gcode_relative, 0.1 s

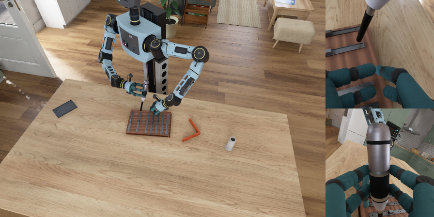R 256 292 181, -33 94 -3, 85 31 42, 26, tips 18 -22 130, 19 20 130, -19 21 131, -19 -21 131. L 247 354 56, 29 -65 -70, -91 -41 0, 0, tips 1 -1 132, 19 -13 105, -19 -13 106, -19 13 106. Base. Camera 826 1068 1166, -44 -46 -77, -72 70 -1

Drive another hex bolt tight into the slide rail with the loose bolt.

T1 G91 G1 X-1.2 Y-1.2 Z1.4 A0.1 B-0.1 C0.0 S10.8
T2 G91 G1 X0.1 Y0.2 Z2.6
